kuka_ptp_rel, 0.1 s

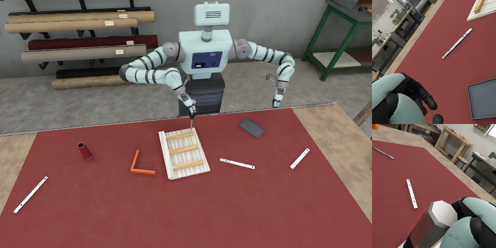R joints 70 74 -42 122 101 -78 72, 496 -153 225, -10 24 -97, 94 35 -1, 24, tips 9 19 104, 18 58 106, 3 53 105. L joints 21 78 4 122 99 -84 42, 471 338 172, 0 0 -100, -94 35 0, 2, tips 14 -28 91, 15 -51 92, 5 -36 63. Torso joints 182. Base. Camera 1255 -294 981, -66 10 -75, 13 99 1

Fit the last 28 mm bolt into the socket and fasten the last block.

R: PTP_REL {A1 -0.22, A2 -0.07, A3 -0.05, A4 0.03, A5 -0.28, A6 0.15, A7 -0.04}
R: GRIP(8.1)
L: GRIP(2.6)
